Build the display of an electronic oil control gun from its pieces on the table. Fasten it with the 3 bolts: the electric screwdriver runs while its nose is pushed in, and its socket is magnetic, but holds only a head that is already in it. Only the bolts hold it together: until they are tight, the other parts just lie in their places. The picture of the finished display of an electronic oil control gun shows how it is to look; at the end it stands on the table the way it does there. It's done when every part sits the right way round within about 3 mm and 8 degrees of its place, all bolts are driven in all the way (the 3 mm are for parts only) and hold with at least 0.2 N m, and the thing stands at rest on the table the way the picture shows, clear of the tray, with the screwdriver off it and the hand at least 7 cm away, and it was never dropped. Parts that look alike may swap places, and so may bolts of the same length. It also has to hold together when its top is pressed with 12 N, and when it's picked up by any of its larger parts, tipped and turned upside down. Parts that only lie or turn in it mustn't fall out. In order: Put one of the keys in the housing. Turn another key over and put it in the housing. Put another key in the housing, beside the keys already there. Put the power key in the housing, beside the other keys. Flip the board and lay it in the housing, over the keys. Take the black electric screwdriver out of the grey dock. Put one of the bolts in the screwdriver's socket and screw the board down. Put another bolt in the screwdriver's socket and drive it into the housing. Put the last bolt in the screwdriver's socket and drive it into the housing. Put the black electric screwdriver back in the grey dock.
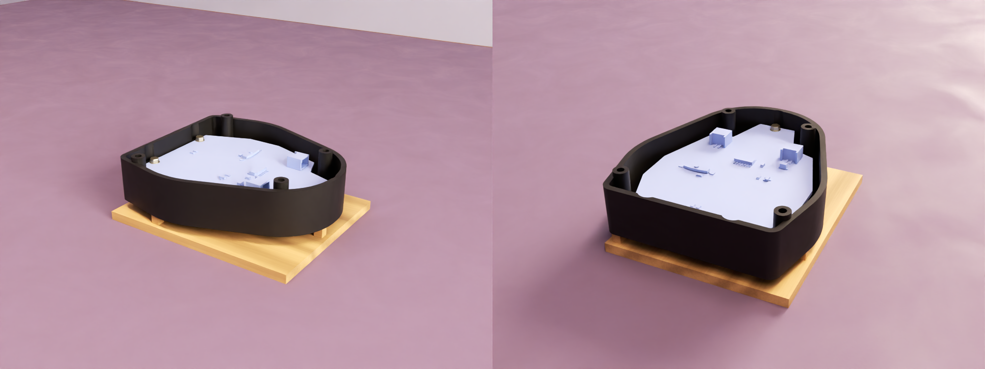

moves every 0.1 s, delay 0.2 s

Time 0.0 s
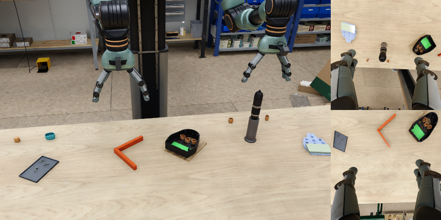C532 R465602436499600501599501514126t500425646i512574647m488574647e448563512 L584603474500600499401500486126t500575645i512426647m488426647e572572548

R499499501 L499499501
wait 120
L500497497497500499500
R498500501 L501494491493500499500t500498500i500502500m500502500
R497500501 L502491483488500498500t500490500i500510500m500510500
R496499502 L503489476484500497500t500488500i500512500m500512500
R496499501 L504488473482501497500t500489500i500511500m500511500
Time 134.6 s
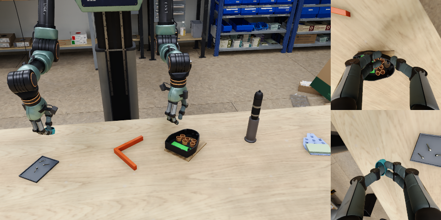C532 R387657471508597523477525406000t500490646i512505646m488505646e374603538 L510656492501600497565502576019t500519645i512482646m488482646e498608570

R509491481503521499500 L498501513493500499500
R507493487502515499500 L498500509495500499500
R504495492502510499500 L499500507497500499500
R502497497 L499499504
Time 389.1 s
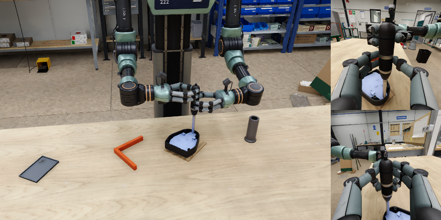C532 R524623485599499511511502401025t500479645i512521647m488521647e455611556 L527635485403502477477500597024t500521645i512479645m488480646e573611574

hold
R500501501 L500503502
R500504501
R500505501 L501503502
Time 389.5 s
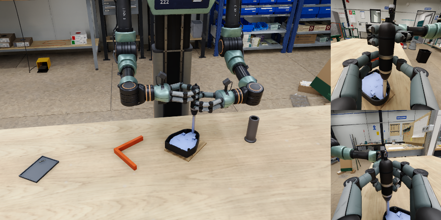C532 R524623485599499511511502401025t500479645i512521647m488521647e455611556 L527635485403502477477500597024t500521645i512479645m488480646e573611574

R500507501
R500507501 L500503502
R499506501m500478491
R499505501
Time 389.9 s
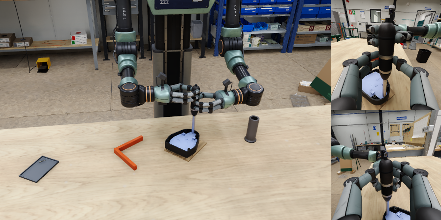C532 R524624485599498511511501401025t500479645i512521647m488521646e455611556 L528635485403502477477500597024t500521645i512479645m488480646e573611574

L500503501
R499504500
L500503502
L500503502
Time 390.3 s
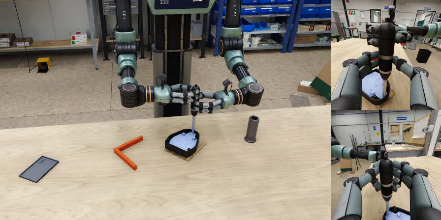C532 R524624485599498511511501401025t500479645i512521647m488521646e455611556 L528636485403502477477500597024t500521645i512479645m488480646e573611573

R499504501501500501500
hold
hold
L500503502
